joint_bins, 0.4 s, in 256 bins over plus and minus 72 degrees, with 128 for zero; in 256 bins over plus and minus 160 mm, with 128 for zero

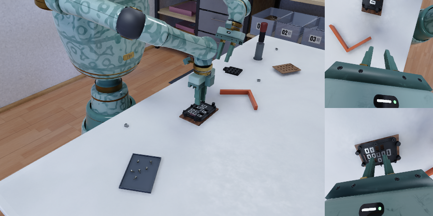R joints 89 -8 -116 64 -108 75 -130, 468 68 823, 0 0 -100, -4 100 0, 24. L joints 65 73 -75 108 -103 76 -83, 412 302 901, 0 -42 -91, -100 1 0, 32. Torso joints 335. Base. Camera 1016 -773 1446, -55 62 -55, 75 66 0

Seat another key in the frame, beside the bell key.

125 127 127 125 127 126 128 49 128 128 128 128 128 128 128 74 128 128 128 128
